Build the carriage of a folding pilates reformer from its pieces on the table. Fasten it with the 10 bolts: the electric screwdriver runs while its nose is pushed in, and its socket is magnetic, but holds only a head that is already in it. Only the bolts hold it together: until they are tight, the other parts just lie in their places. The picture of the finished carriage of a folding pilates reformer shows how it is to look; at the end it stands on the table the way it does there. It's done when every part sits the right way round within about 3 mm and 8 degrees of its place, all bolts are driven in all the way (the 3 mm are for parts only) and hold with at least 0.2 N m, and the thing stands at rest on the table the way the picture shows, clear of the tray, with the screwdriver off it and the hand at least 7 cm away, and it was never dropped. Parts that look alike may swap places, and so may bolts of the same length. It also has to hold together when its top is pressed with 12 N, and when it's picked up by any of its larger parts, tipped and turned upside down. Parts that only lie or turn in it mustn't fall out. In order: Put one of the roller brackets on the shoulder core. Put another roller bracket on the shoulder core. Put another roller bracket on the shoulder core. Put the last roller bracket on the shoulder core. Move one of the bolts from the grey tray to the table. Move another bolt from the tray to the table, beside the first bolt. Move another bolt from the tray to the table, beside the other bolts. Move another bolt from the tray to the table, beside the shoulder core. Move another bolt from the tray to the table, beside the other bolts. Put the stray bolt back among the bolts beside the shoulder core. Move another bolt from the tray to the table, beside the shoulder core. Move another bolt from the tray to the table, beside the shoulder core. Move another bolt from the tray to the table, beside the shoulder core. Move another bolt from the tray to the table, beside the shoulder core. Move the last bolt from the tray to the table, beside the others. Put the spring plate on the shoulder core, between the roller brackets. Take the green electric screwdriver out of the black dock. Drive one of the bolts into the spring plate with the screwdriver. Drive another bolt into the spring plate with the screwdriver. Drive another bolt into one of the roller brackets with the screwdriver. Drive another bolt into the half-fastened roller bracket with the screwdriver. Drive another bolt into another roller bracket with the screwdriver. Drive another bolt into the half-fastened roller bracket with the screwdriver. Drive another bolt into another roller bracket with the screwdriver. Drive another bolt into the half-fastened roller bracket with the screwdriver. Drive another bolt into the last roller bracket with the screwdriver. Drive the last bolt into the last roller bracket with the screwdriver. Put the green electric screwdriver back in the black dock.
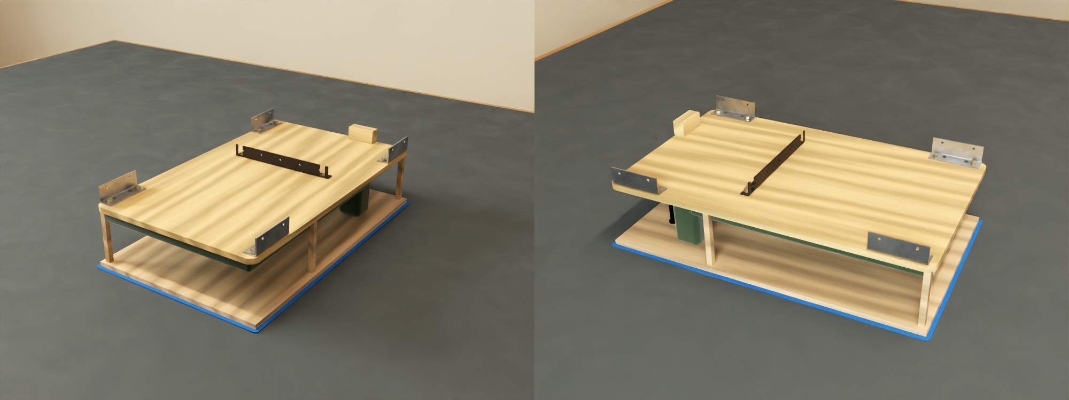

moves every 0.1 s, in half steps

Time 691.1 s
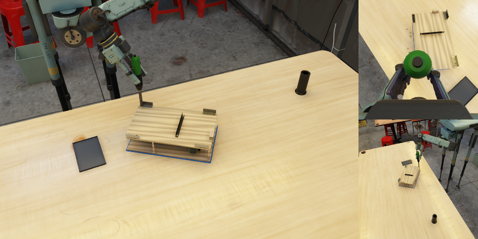C543 R454683510553583484470501405030e460645600

R502498500
R502490498
R500480498
R498466500
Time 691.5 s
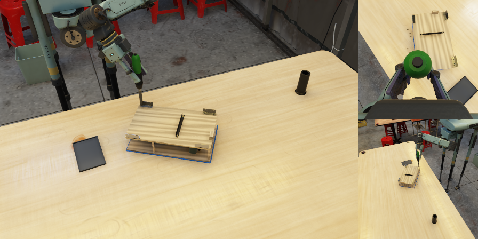C543 R454681509552584484470501405030e460644600

R506456511494496503500
R518458521491488508500
R537470538482478515500
R550482554475468522500
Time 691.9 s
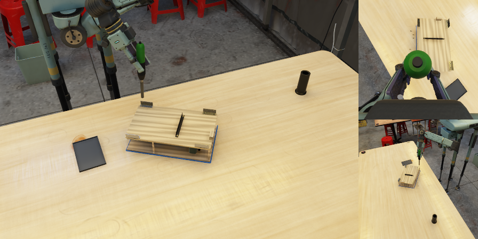C543 R459673515547586482481490402030e459644606

R565500572470456529500e496546596
R571514583468448536500e480540611
R566530588466440540500
R555542588467436544500
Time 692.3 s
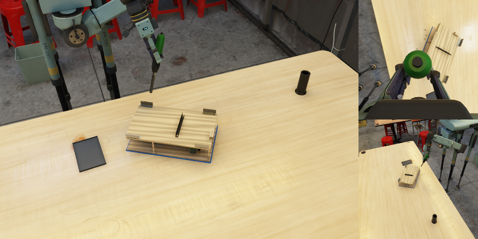C543 R473677532531592476525468409030e456654627

R540564578472432547500
R528582570474430551500
R513594563477426555500
R504598558479424556500
